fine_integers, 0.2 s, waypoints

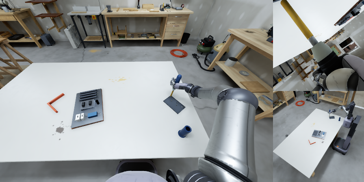R 659 -295 912, 99 9 -9, -10 98 -18, 0, tips 14 54 98, 17 61 105, 4 32 101, -11 49 102. Base. Head 0 50. Camera 129 -3 1412, 65 0 -76, 0 -100 0
65881,-29499,91178,-2265,16478,-747,0,1397,5436,9821,1748,6085,10472,409,3248,10148,-1065,4858,10206,0,0,0,-11,8655

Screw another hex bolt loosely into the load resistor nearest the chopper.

64938,-28724,90853,-3588,16562,-521,0,1498,7128,8725,1730,5540,10444,510,2661,9741,-1067,4913,10207,12,36,-1,-4,8655
